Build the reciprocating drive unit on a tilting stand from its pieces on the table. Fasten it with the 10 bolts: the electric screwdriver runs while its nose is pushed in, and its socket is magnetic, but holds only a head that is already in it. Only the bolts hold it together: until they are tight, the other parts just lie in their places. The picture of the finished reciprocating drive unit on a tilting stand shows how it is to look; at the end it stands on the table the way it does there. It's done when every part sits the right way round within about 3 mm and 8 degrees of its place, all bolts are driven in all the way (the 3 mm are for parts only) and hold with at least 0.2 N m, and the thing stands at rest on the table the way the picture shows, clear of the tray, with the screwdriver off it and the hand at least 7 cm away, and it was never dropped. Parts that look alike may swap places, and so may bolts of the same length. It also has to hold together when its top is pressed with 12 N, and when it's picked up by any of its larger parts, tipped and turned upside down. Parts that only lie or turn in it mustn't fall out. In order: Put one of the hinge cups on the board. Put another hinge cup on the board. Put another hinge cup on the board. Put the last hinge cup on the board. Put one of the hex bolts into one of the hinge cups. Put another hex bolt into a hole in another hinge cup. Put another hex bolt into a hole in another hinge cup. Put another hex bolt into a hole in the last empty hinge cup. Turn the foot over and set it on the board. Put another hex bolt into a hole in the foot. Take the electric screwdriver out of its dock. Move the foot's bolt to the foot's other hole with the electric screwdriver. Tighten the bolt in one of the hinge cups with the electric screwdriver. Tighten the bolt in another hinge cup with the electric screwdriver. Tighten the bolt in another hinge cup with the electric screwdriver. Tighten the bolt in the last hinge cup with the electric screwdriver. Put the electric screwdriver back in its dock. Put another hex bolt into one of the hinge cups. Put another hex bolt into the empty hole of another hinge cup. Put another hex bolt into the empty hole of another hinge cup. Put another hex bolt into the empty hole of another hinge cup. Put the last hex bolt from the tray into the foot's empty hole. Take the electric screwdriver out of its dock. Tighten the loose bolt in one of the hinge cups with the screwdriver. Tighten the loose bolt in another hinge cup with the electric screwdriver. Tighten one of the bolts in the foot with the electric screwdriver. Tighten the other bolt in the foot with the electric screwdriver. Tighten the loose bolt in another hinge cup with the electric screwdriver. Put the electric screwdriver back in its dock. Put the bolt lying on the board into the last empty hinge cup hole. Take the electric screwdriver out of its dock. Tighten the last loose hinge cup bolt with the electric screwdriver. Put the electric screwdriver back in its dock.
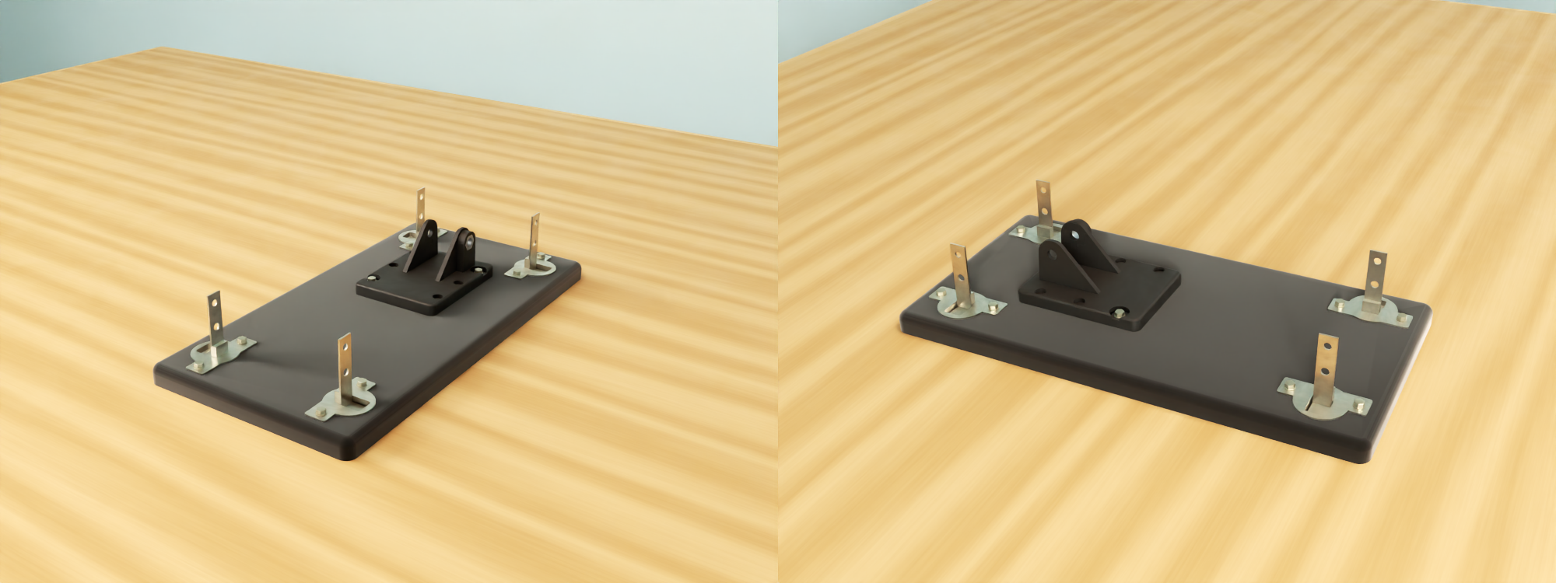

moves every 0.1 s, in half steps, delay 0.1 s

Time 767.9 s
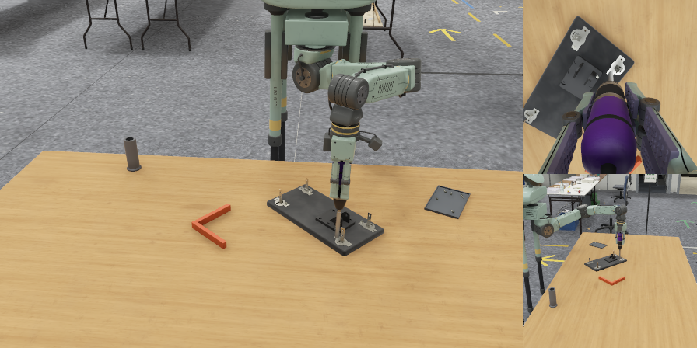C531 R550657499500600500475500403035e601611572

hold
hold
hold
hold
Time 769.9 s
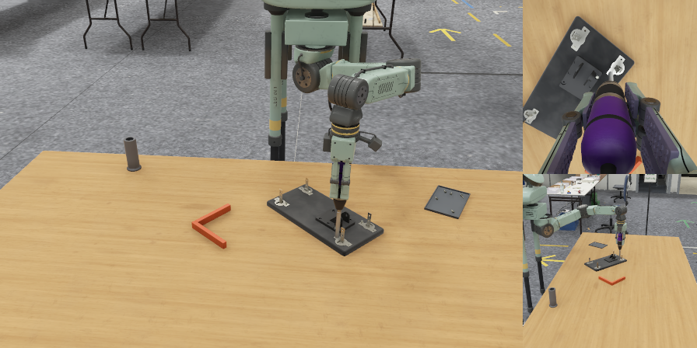C531 R550657499500600500475500403035e601611572

hold
hold
hold
hold
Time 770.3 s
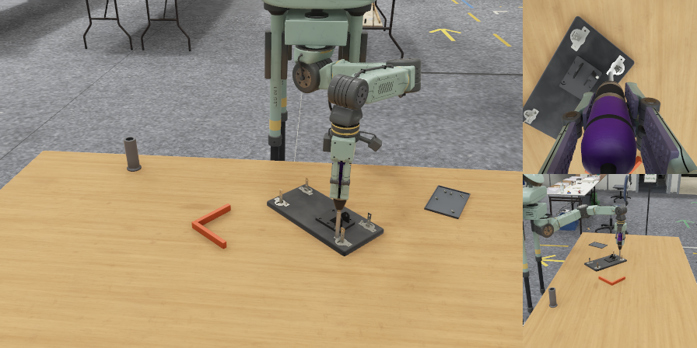C531 R550657499500600500475500403035e601611572

hold
hold
hold
hold
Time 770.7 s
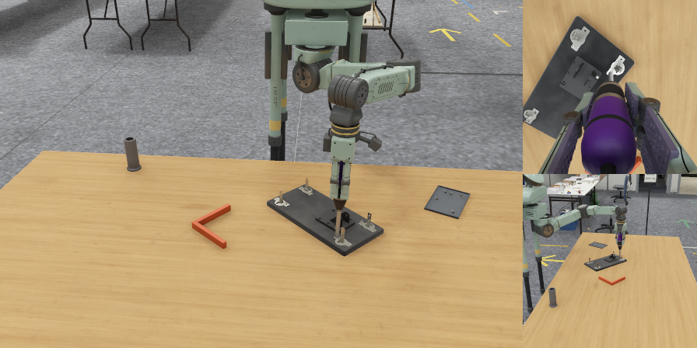C531 R550657499501600500475500403035e601611572

hold
hold
hold
hold
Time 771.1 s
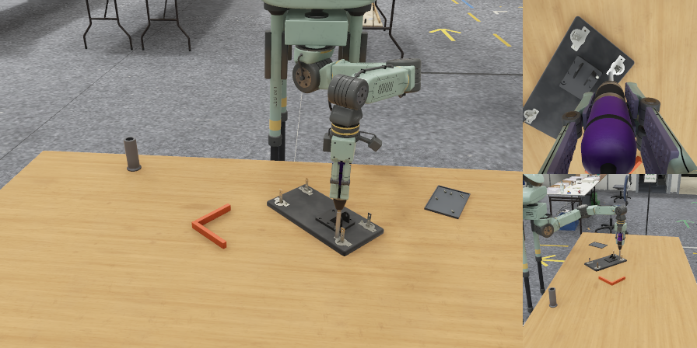C531 R550657499500600500475500403035e601611572

hold
hold
hold
hold
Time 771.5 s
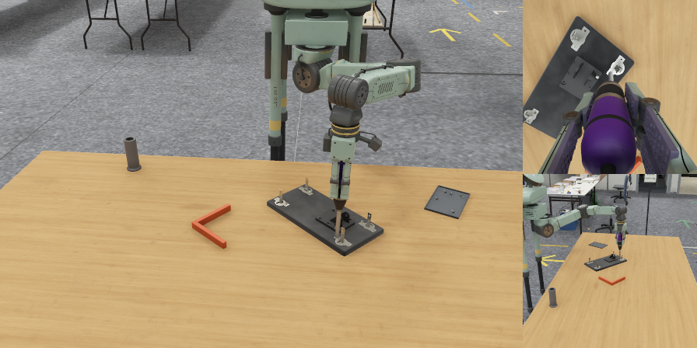C531 R550657499501600500475500403035e601611572

hold
hold
hold
hold
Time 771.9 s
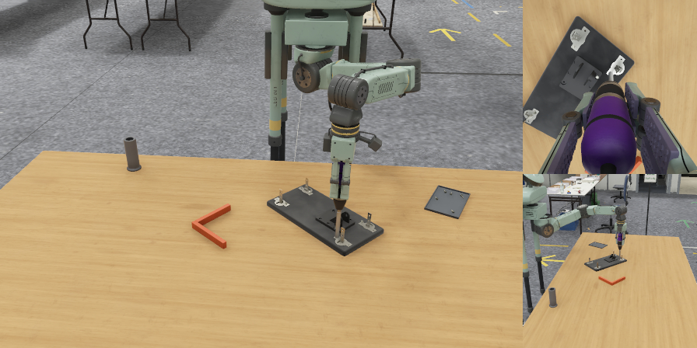C531 R550657499501600500475500403035e601611572

hold
hold
hold
hold
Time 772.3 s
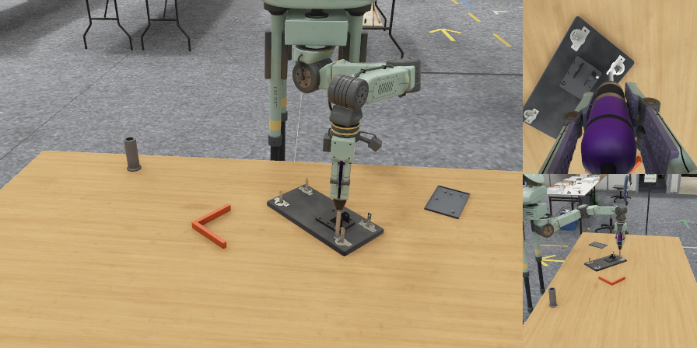C531 R550657499501600500475500403035e601611572

hold
hold
hold
R501506502
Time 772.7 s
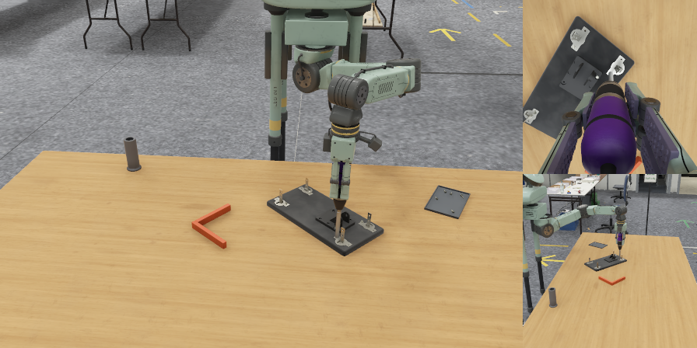C531 R550657499501600500475500403035e601611572

R505500505499498504500
R512496511496498509500
R524498518487500518500e555514544
R535504527482502524500
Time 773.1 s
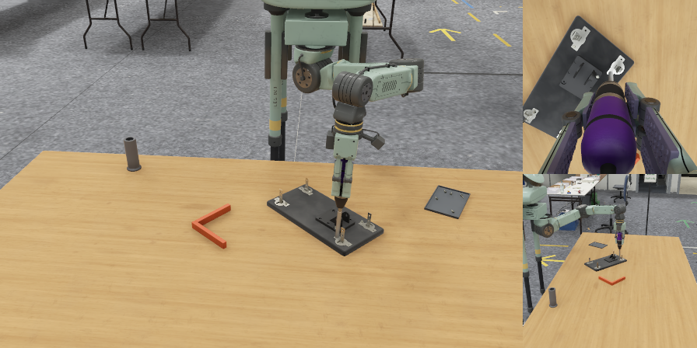C531 R553656502492599493476491403035e607613577

R539506532479500528500
R539508534478500530500
R539512534478500530500e569562589
R538514530479502528500
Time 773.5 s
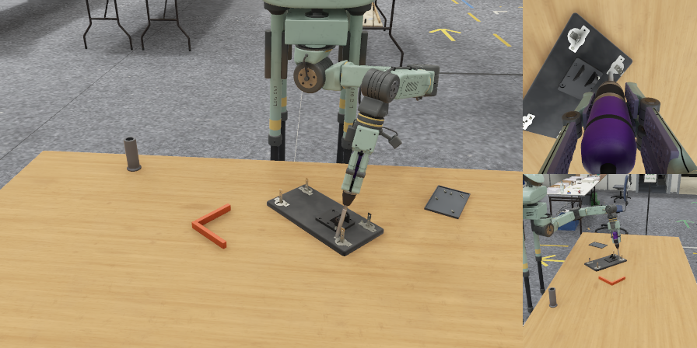C531 R560658508473594478480472406035e624625595

R527510523485500521500
R519506515490500514500
R509498506496500507500
R503492503
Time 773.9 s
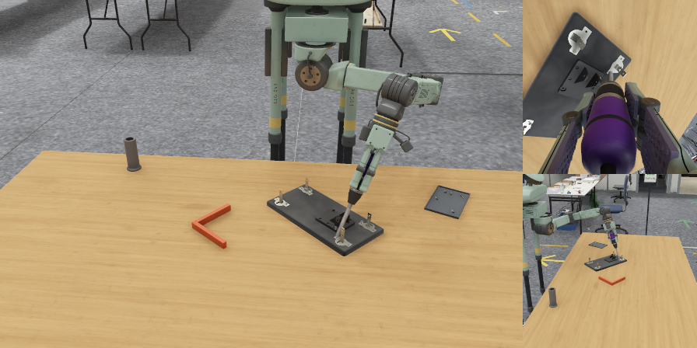C531 R565660511462588470484462409035e629633605

hold
hold
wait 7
R502496500
hold
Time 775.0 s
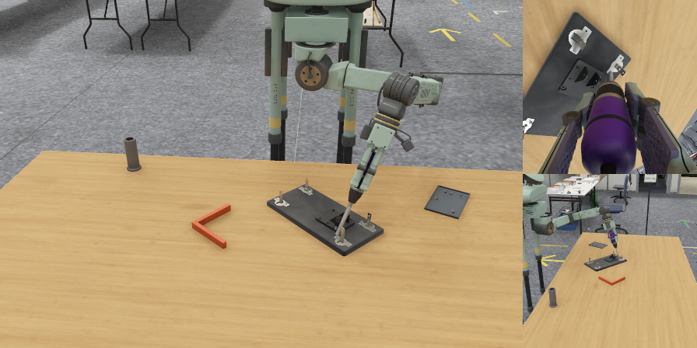C531 R565659511463588470483462409035e629633605

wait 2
R500496500
R500490500
R500480500
R498464500
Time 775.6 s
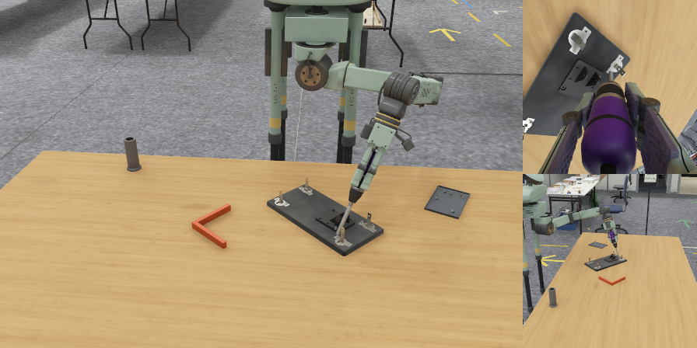C531 R565658511463588471483462409035e629632605

R496450499
R498446500503500497500
R502452500509500490500e489446479
R503466503515500481500
